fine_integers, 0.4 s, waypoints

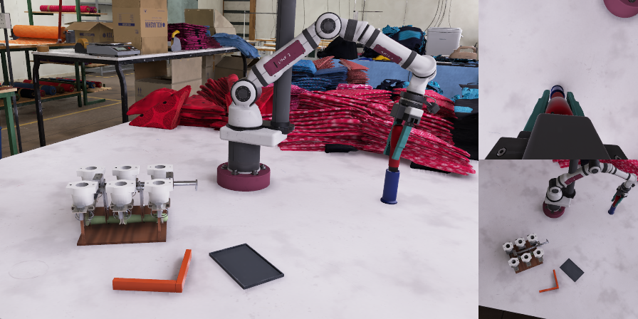R -56 433 148, 16 -20 -97, -79 -62 0, 34. Camera 1215 547 495, -87 -40 -30, -43 90 3
-5579,43273,14788,27077,-13163,3578,3430

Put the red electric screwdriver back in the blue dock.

-5579,43273,14388,27083,-13161,3578,2472
